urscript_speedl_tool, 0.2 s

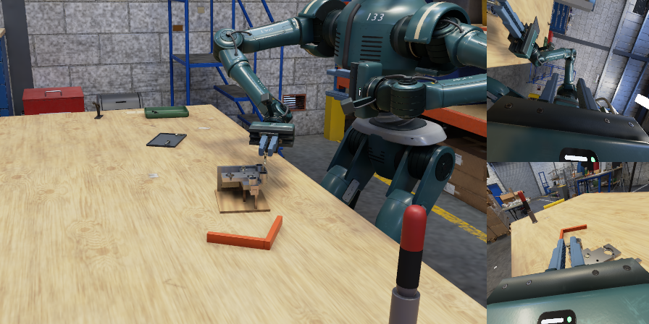R 59 381 1263, -19 16 -97, -98 1 19, 11. L 200 207 1210, -56 0 83, 0 -100 0, 36. Base. Camera 1267, 0 31 95, 100 -1 0

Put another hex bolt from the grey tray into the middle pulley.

speedl(in_tool([0.002, 0.002, 0.044, 0.00, 0.00, 0.00]), a=5) # right
rq_move(241) # right
speedl(in_tool([0.000, 0.000, 0.000, 0.00, 0.00, 0.00]), a=5) # left
rq_move(172) # left
set_base([0.000, 0.000, 0.00])
